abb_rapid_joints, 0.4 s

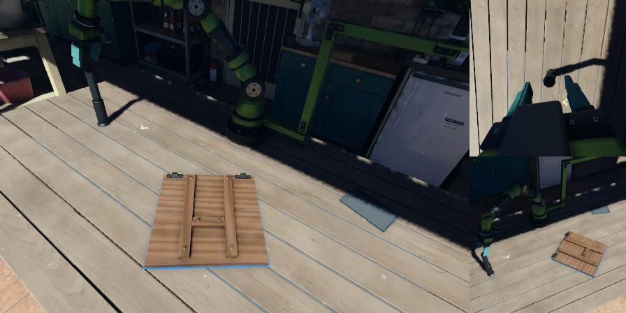R joints 54 34 2 59 -33 80 3, 324 -484 261, 8 -35 -93, -97 -24 0, 64. Camera 792 431 593, -67 -40 -62, -57 82 8
MoveAbsJ [54.1,34.4,2.0,59.2,-33.4,79.7,3.4], vmax, fine, tool0;
g_MoveTo 63.8;

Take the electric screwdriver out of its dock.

MoveAbsJ [54.1,35.1,1.8,59.5,-33.1,78.6,4.4], vmax, fine, tool0;
g_MoveTo 43.8;
